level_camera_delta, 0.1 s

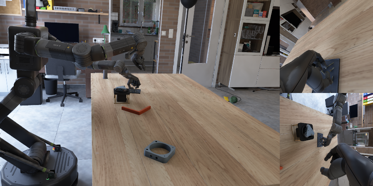R 31 286 1380, 51 81 29, -60 9 79, 11, tips 15 29 125, 15 66 125, 6 43 74, -10 40 66, -22 39 60. L -16 514 1679, 9 99 5, -88 10 -47, 4, tips 18 -33 107, 18 -61 108, 6 -43 74, -10 -40 66, -21 -39 60. Base. Camera 536, 2 31 95, 100 -5 0

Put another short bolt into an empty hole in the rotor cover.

R500500500500500500501t500500500i500500500m500500500r500500500l501500500 L501501499500500500501t500500500i500500500m500500500r500500500l500500499 B500500500
